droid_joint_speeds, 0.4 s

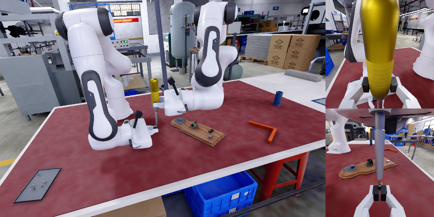R joints -14 35 7 137 81 87 9, 460 -200 95, 0 100 0, 100 0 0, 3. L joints 42 31 -4 113 111 78 34, 461 -183 231, -26 -96 1, -97 26 0, 33. Camera 1099 -320 519, -87 22 -44, 28 96 -6

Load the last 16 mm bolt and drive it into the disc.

[0.00, 0.00, 0.00, 0.00, 0.00, 0.00, 0.00, 0.93, -0.01, 0.04, 0.00, -0.01, 0.00, 0.01, -0.03, 1.00]
